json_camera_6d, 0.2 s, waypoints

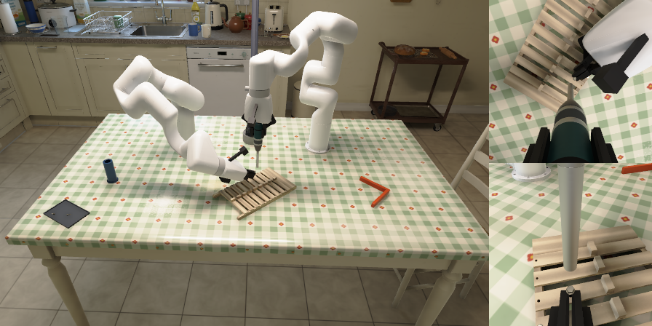R 19 45 1393, 77 20 60, 44 51 -74, 2. L 53 -126 1293, 0 82 57, -95 -17 25, 34. Camera 891, 1 -82 -57
{"right": {"position": [0.019, 0.045, 1.393], "rotation": [0.456, -0.836, -0.305, 0.440, 0.510, -0.739], "gripper": 0.002}, "left": {"position": [0.053, -0.126, 1.293], "rotation": [-0.305, 0.540, -0.784, -0.952, -0.174, 0.250], "gripper": 0.034}}

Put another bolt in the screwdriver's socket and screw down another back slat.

{"right": {"position": [0.019, 0.045, 1.393], "rotation": [0.457, -0.836, -0.305, 0.440, 0.510, -0.739], "gripper": 0.000}, "left": {"position": [0.051, -0.125, 1.292], "rotation": [-0.305, 0.540, -0.784, -0.952, -0.174, 0.250], "gripper": 0.000}}
